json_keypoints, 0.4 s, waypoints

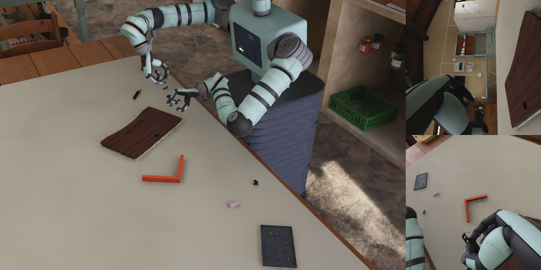R 479 40 281, -75 32 -57, 66 40 -64, 0, tips 15 29 91, 16 45 92, 6 37 57. L 442 0 118, 75 34 -57, -64 60 -48, 10, tips 14 -23 91, 14 -55 92, 5 -37 62. Base. Camera 1001 1257 1003, -39 -71 -59, -88 48 0
{"right": {"points": [568.9, 1.3, 349.9, 472.0, 36.1, 287.4, 485.1, 44.1, 274.6], "thumb": [14.9, 29.2, 90.7], "index": [16.0, 44.7, 92.4], "middle": [5.6, 37.2, 56.7]}, "left": {"points": [353.0, -41.5, 187.0, 432.7, 8.7, 111.2, 452.2, -9.6, 125.7], "thumb": [14.4, -23.1, 90.7], "index": [14.4, -55.5, 91.5], "middle": [5.5, -36.8, 61.9]}, "base": [0.0, 0.0, 0.000]}

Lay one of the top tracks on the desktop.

{"right": {"points": [569.9, 0.4, 331.0, 488.1, 28.6, 247.2, 502.3, 40.6, 239.7], "thumb": [15.4, 32.5, 88.6], "index": [16.6, 40.9, 90.4], "middle": [5.6, 37.3, 56.7]}, "left": {"points": [402.3, 19.0, 195.5, 465.7, 48.7, 96.9, 487.1, 32.3, 110.3], "thumb": [14.5, -23.2, 90.7], "index": [14.4, -54.6, 91.5], "middle": [5.5, -36.6, 61.6]}}
